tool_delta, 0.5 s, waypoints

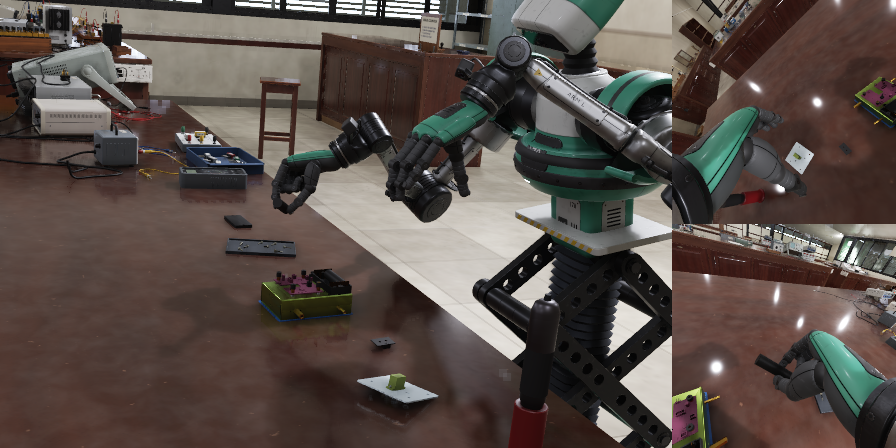R -68 396 1588, -32 89 -34, -91 -19 36, 4, tips 15 33 124, 16 61 125, 7 45 63, -10 43 56, -22 42 51. L 157 263 1215, 0 100 0, 93 0 36, 96, tips 15 12 123, 21 -106 124, 4 -106 125, -13 -107 122, -28 -104 102. Base. Camera 540, 2 26 97, 100 -8 0

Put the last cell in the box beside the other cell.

R547451524518461450496t502516495i502483494m500500500r500500500l500500500 L500500500500500500500 B500500500
